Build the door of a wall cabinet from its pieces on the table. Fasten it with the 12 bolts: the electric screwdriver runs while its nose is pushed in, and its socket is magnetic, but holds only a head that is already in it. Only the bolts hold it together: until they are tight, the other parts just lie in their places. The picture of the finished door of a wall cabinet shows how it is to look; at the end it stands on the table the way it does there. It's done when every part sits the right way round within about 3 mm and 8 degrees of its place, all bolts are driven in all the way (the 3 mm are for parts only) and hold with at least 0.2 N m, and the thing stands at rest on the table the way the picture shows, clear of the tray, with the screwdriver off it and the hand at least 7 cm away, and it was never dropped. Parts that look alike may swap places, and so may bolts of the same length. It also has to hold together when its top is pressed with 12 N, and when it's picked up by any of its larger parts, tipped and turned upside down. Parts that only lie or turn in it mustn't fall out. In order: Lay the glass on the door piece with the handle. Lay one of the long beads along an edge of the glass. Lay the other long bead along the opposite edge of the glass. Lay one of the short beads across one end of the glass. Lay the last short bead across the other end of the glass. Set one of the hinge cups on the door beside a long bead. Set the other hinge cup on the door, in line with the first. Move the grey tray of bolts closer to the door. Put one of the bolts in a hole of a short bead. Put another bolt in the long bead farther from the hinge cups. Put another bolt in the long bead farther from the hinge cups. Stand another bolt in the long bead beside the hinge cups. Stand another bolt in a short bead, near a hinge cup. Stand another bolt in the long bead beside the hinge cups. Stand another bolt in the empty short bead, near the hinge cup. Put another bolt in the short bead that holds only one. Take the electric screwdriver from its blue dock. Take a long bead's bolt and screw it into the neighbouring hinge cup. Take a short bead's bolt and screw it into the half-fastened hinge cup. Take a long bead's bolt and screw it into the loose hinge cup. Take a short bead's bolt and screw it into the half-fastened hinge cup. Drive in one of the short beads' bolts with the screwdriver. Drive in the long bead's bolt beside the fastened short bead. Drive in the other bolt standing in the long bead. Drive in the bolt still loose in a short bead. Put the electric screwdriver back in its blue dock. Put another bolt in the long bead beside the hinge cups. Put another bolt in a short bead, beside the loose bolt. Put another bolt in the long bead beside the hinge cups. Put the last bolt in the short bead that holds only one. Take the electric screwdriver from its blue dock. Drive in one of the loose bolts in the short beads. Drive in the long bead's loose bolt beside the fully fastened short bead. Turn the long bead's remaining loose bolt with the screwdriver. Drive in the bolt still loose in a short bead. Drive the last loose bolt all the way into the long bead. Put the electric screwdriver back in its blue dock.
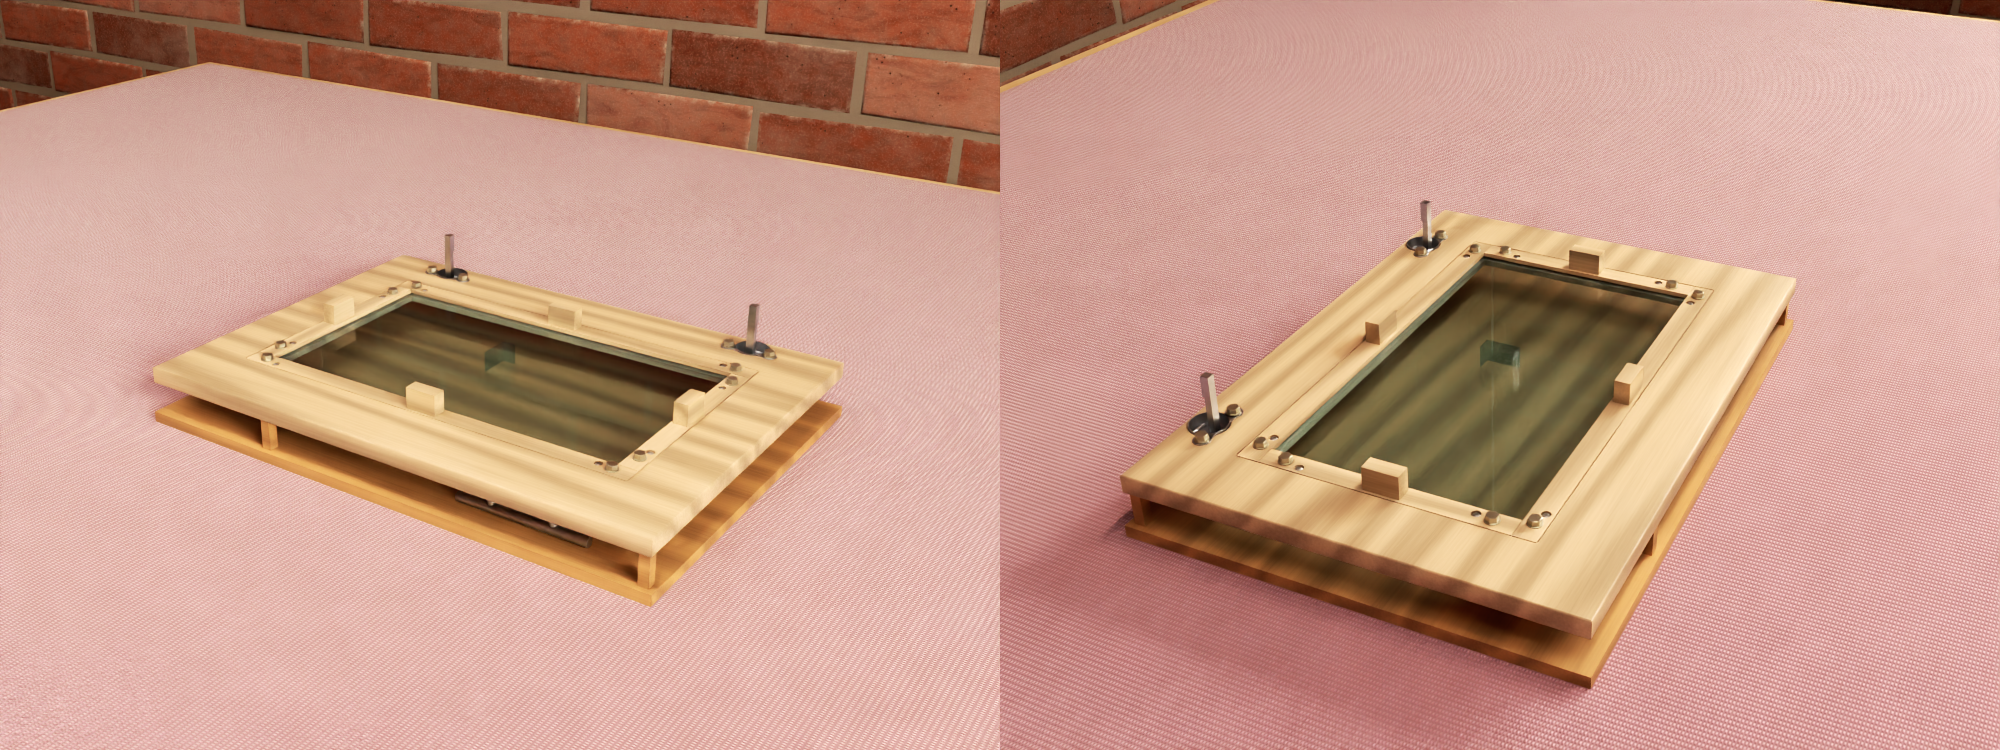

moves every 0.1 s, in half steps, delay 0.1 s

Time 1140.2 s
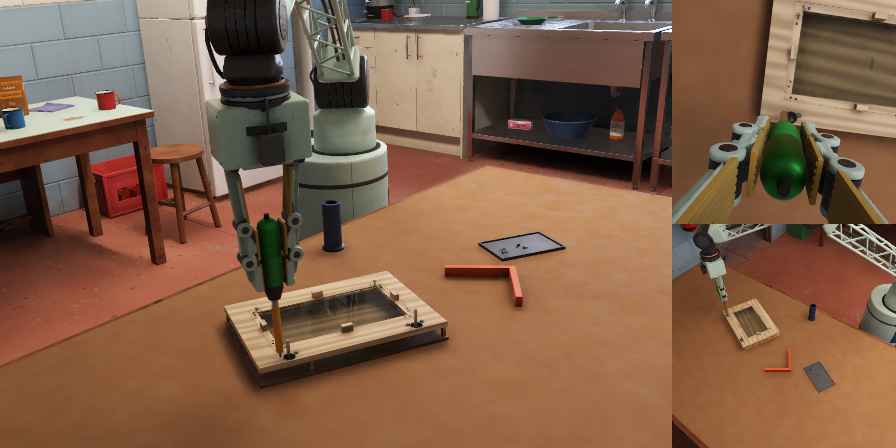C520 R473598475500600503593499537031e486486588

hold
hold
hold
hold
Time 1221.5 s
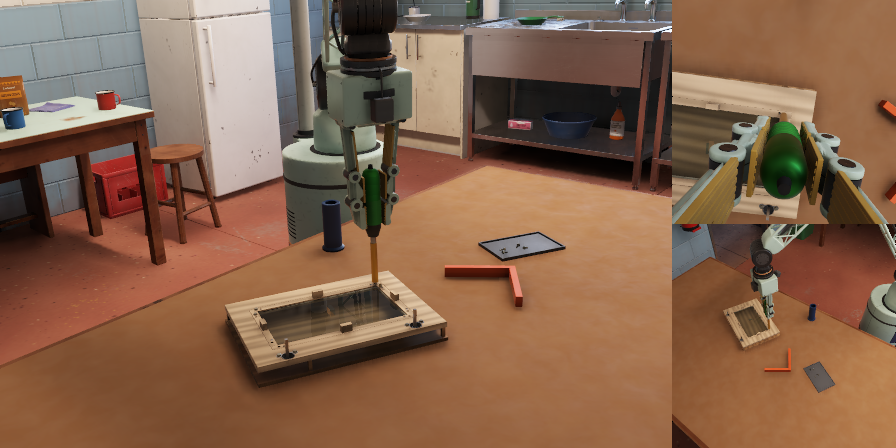C520 R512599533500600504594499535031e507444626

R488456479506500486500
R482462466510500478500
R476486459511500474500
R474514460512500471500
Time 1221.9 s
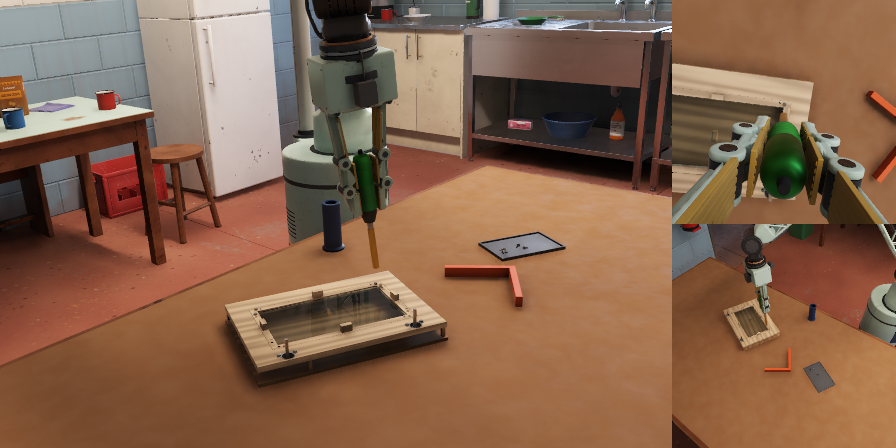C520 R508591526513599510592484535031e500448621

R480530468510500476500
R488536481506500484500
R496524493
R499510496498502499500
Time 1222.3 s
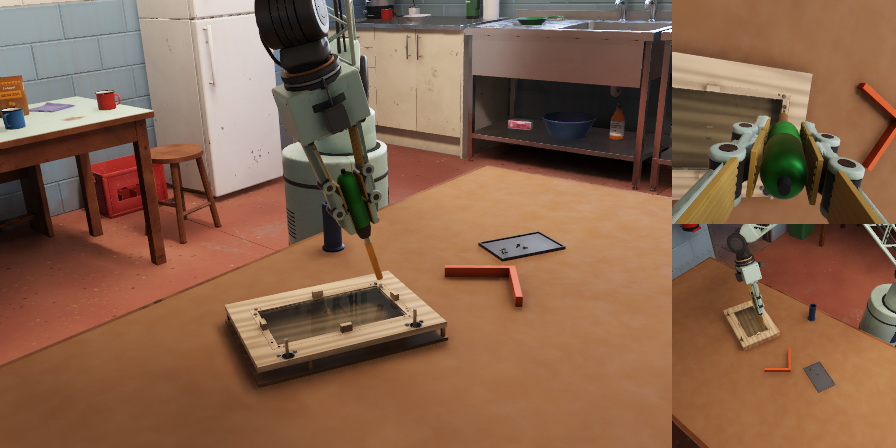C520 R505597522526595516589470534031e493456612

hold
hold
hold
hold
